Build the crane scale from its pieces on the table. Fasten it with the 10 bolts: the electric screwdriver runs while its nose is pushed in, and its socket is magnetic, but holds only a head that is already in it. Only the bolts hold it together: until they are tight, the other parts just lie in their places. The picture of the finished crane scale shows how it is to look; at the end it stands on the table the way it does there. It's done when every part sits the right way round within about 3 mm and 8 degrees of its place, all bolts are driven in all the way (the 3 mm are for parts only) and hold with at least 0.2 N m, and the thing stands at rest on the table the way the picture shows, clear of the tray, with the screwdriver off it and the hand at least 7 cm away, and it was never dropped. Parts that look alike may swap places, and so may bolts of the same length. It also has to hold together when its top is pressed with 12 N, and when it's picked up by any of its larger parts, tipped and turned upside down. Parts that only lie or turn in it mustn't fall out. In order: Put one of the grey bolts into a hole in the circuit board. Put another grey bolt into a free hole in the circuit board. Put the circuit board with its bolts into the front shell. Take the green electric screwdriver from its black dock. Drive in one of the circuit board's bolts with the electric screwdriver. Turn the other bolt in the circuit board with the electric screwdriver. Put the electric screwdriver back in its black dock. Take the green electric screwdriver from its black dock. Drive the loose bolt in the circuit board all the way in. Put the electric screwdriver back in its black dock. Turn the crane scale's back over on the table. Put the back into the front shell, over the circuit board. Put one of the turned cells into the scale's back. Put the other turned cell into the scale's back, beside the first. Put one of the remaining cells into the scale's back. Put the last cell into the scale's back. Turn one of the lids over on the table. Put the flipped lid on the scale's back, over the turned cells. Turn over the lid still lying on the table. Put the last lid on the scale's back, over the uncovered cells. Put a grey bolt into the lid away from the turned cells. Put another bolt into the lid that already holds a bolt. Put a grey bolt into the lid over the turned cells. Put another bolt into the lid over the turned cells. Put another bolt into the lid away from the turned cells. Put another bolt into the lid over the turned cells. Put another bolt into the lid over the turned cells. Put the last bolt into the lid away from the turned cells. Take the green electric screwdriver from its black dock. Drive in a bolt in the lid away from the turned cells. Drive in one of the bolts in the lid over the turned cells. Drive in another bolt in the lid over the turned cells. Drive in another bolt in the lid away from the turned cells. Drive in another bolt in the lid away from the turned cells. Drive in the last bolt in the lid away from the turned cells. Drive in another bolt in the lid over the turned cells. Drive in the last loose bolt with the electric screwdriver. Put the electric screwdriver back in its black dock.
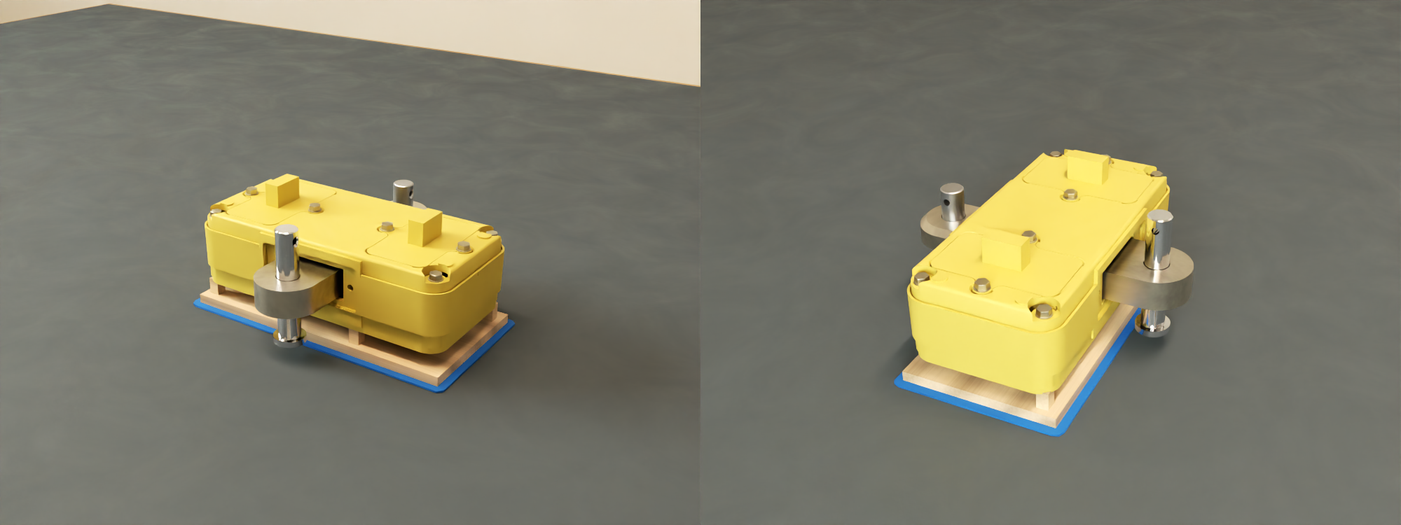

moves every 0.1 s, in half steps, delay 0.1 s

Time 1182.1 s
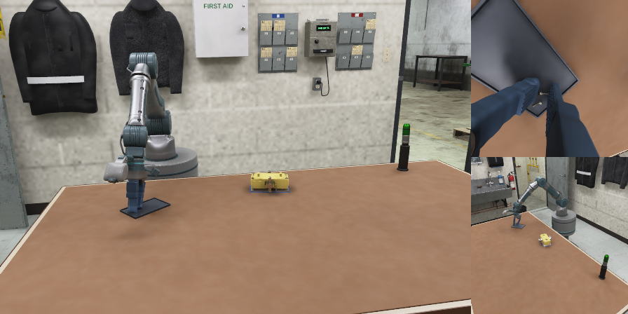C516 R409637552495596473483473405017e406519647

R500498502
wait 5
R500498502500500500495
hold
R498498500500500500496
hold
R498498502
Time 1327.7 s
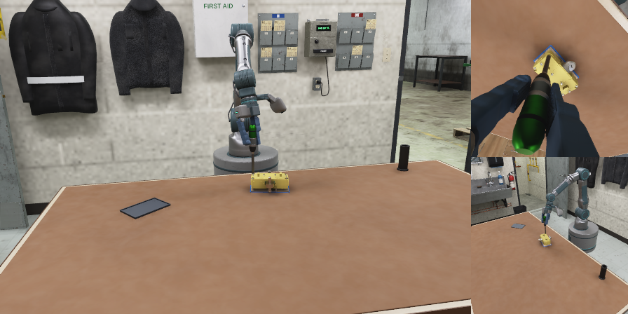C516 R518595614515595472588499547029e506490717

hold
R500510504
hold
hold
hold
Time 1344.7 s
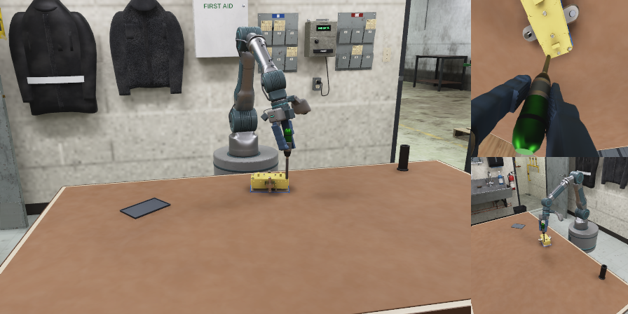C516 R549596599523595480567499574029e513495696

hold
hold
R500510502
hold
hold
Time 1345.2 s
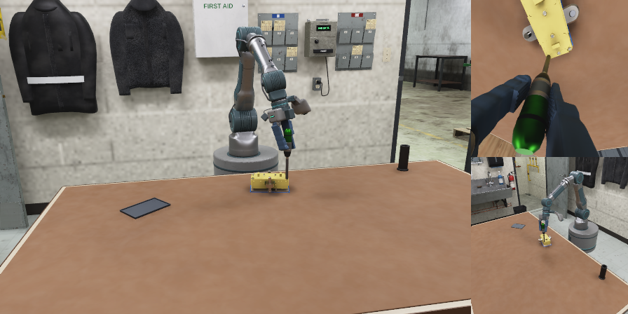C516 R549596599523595480567499574029e513495696

hold
R500508502
hold
hold
R500510502
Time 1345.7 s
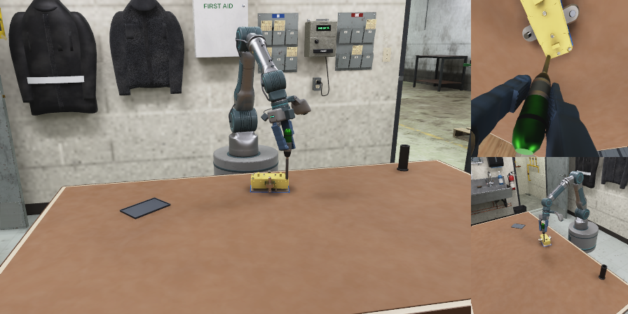C516 R549596599523595480567499574029e513495696

hold
hold
hold
hold
hold
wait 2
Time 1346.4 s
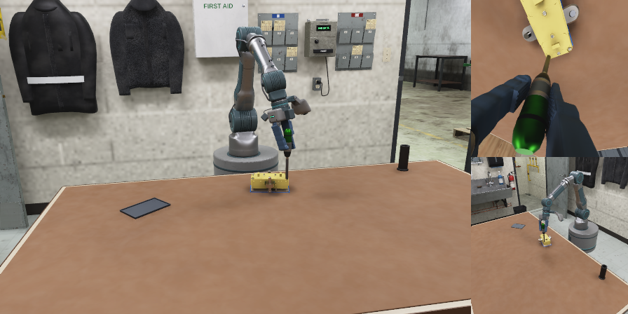C516 R549596599523595480567499574029e513495696

hold
hold
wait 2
R500508502
R500506502500498500500
R500502502500494500500
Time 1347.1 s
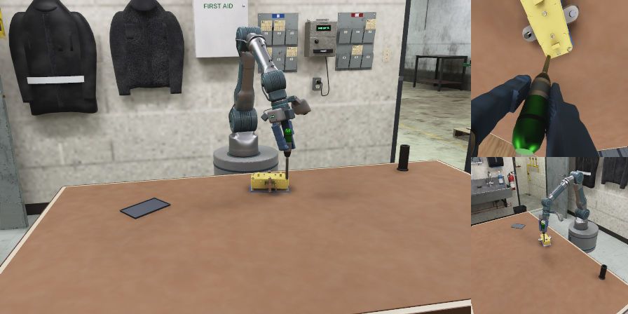C516 R549596599523595480567499574029e513495696

R498500502500492500500
R498498502500492500500
R498500504498494500500
hold
hold
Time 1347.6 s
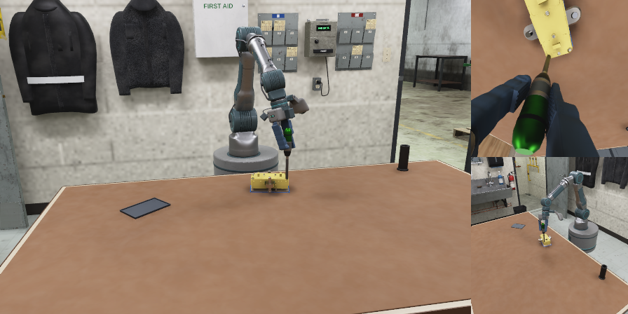C516 R549595599524595482563499578029e513495696

hold
hold
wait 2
R500502504
R500496506
R502482506
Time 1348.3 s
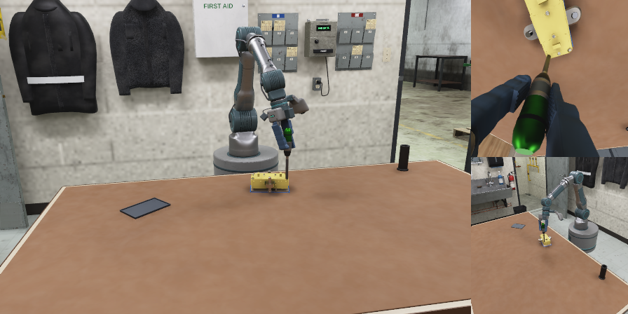C516 R549595599524595482563499578029e513495696

R500474506
hold
R498490502
hold
hold
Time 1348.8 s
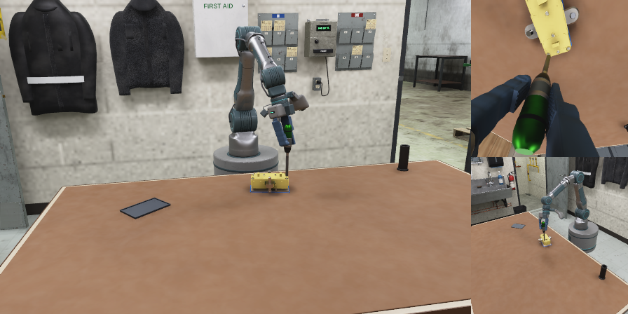C516 R549592600524595481563499578029e513494698

hold
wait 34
R500490504
R500484502
R500472504
R500464506500502500500
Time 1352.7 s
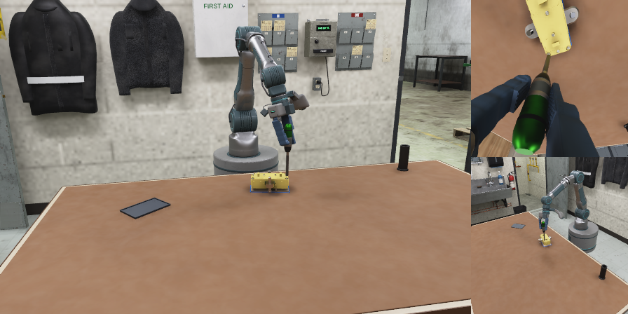C516 R549591600524595482563499578029e513494698

R501466518500504500500
R500474530500506500500
R498484532500506500500
R497490528500506500500
R499496518
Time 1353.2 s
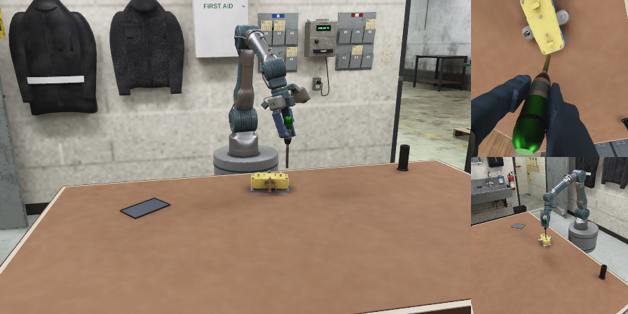C516 R550585604523595481566499575029e511492704

R500496508
hold
hold
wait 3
R498498502
R498502502
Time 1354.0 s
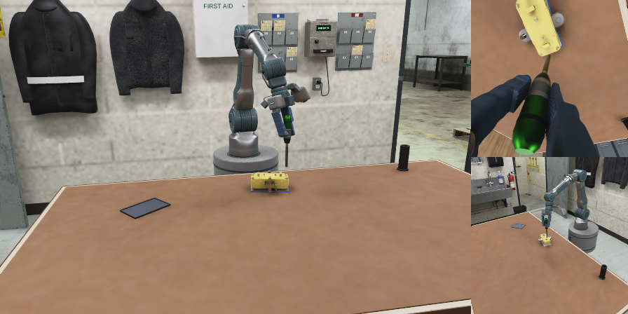C516 R549585606523595481567499574029e511492706

R498506504
R498506504
R496506504
R496506504
R496506504
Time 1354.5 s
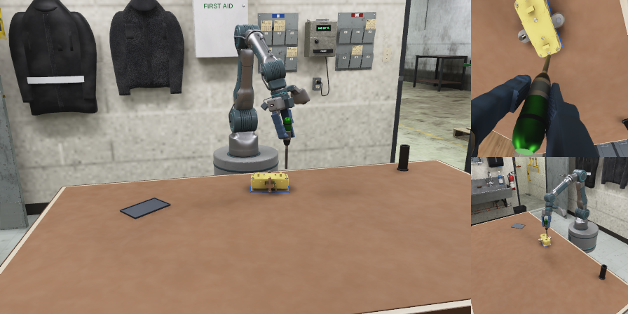C516 R549587607523595481567499574029e511492705

R498506502
R498506502
R498506502
R498506504
R496506504
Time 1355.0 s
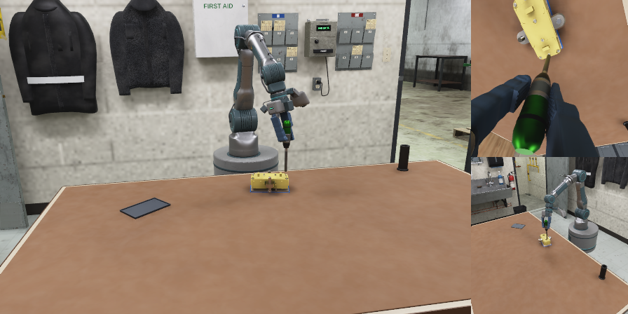C516 R549590606523595481567499574029e511492705

R496506504
R496504502
R498504502
R500502502
R498496504
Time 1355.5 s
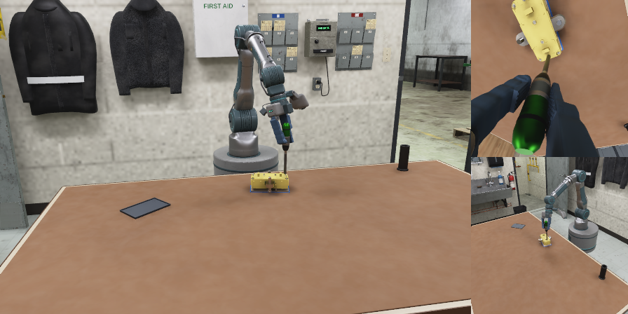C516 R548592607523595481567499574029e511492704

hold
R500496502
R500496502
hold
hold
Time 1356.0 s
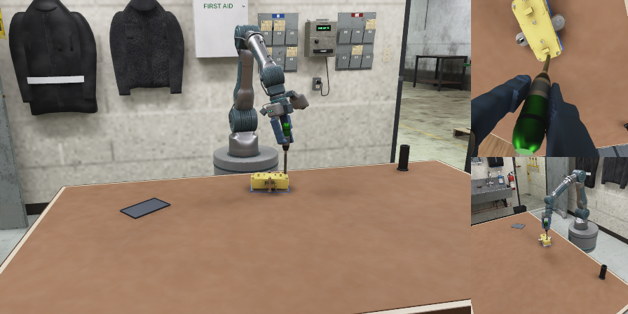C516 R548592607523595481567499574029e511492704

hold
hold
R500498502
R502498500
R502500500
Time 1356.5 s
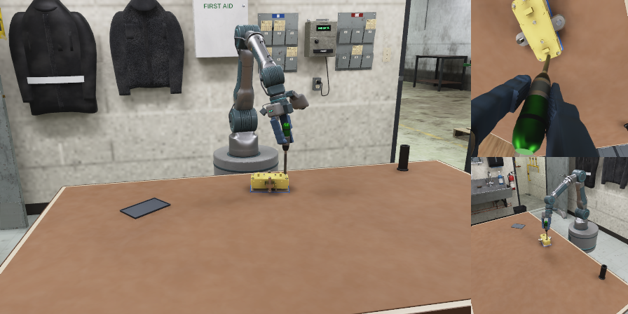C516 R548592607523595481567499574029e511492704

R502500500
hold
R502498500
hold
R502500500
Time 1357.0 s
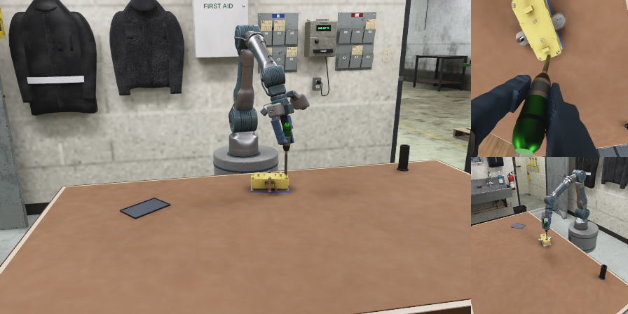C516 R549592606523595481567499574029e512493703

hold
R500498502
hold
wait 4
R500500504
R498502504
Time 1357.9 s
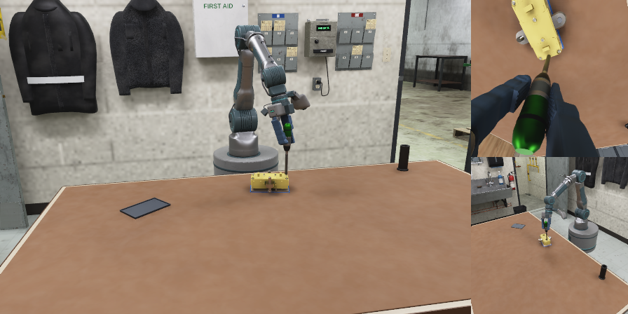C516 R549592606523595481567499574029e512493703

R496502506
R494502506
R496504504
R496504502
R498504500
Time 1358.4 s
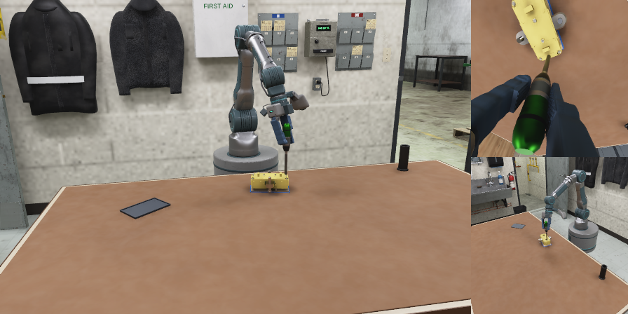C516 R549592606523595480567499575029e512492704

R500502498
R502504498
hold
R504504500
R504502502
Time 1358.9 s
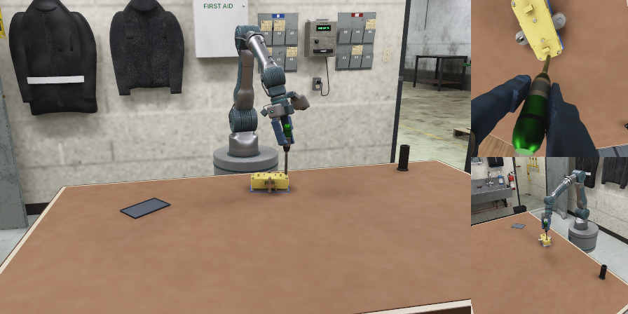C516 R549593606523596481567499574029e512493702

R504502504
hold
R500502506
R500502508
R498502508
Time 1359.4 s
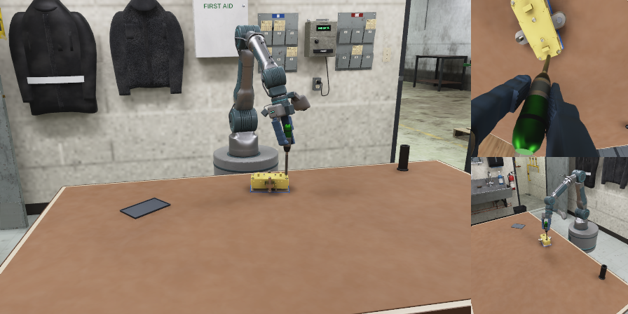C516 R549593606523595480567499574029e512493703

R496502506
R496504504
R494504504
R496504502
R498504502
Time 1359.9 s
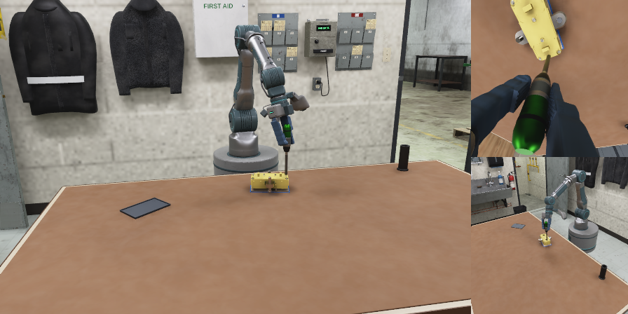C516 R549593606524595480567499575029e512493703

R500504502
R500504502
hold
hold
hold
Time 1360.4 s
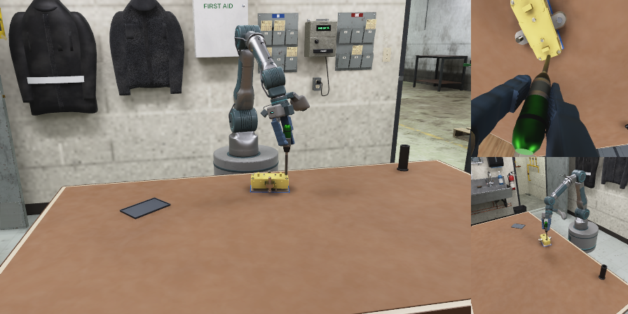C516 R549593606523595481567499575029e512493703

hold
R498506502
hold
R498508502
hold
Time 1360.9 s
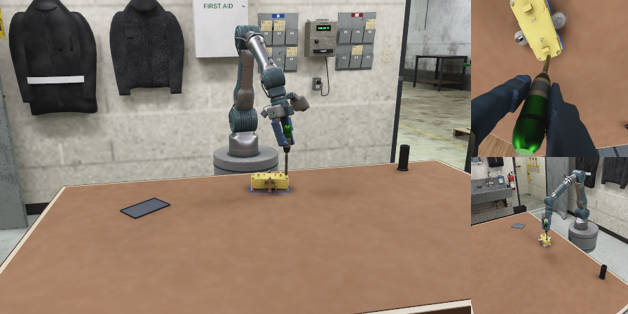C516 R549594606523595481567499575029e512493702

R498508502
hold
R498508502
hold
hold
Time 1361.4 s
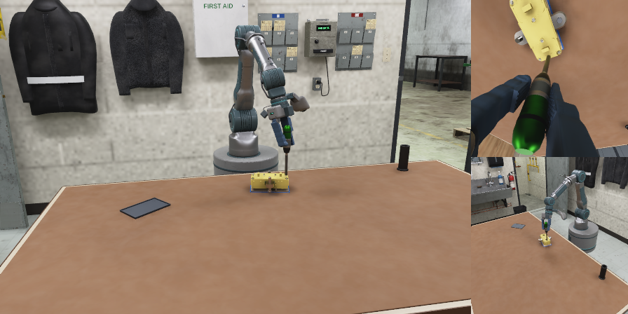C516 R549594606524595481567499575029e512493702

R498508502
hold
R498510502
hold
hold
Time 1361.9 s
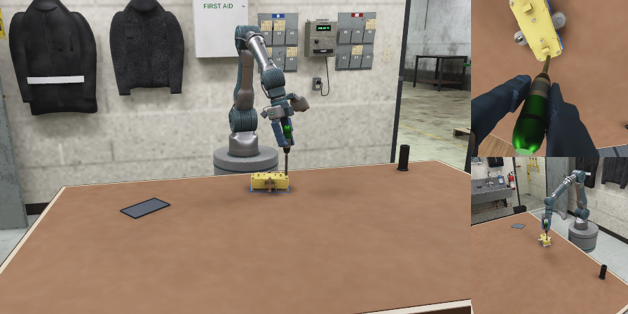C516 R549594606524595481567499575029e512493702

R500508502
hold
hold
R498508504
hold
